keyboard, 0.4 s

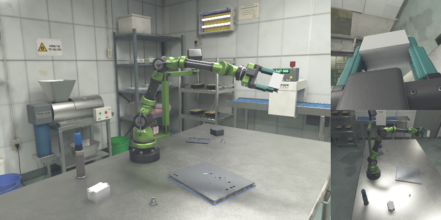R 455 76 1051, 87 26 -41, -40 86 -31, 65. Camera 1259, 0 18 98, 100 2 0

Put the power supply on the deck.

> a49 f64 s31 i28 e11 j1 x10
